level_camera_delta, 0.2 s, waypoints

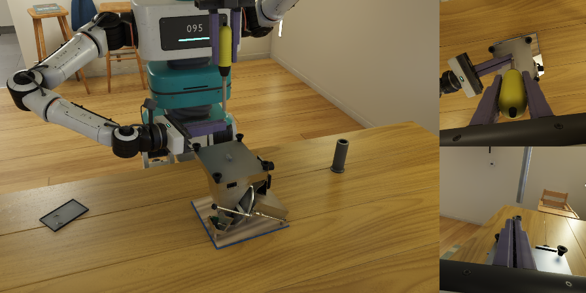R 4 480 870, 86 10 50, 50 0 -87, 2. L 13 296 873, 1 100 -1, 95 0 31, 34. Base. Camera 753, 0 53 85, 100 0 0

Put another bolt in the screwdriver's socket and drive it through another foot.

R500500500500500500498 L499512502500500500490 B500500500
